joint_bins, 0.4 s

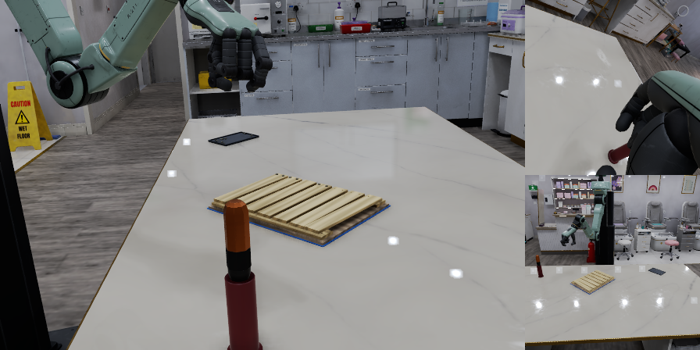R joints 10 20 116 -20 -98 14, 627 -156 300, 1 -11 -99, 82 -57 7, 29, tips 22 23 129, 22 90 130, 8 53 90, -13 48 80. Torso joints 721. Base. Camera 870 -999 445, -23 92 -32, 97 22 -5

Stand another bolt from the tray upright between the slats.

97 111 150 131 123 130 66 128 128 128 128 128 128 128 128 128 128 128 128 128 128 128 128
